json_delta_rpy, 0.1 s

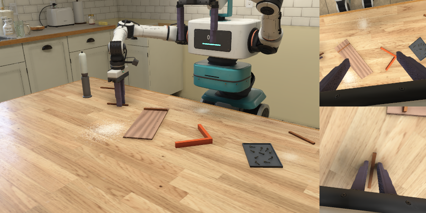R 519 -260 773, 0 0 -100, 92 38 0, 24. L 472 134 1096, 0 0 -100, 0 100 0, 128. Base. Camera 1455 799 1275, -71 -62 -35, -65 76 -3

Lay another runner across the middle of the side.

{"right": {"grip": 0.06}}
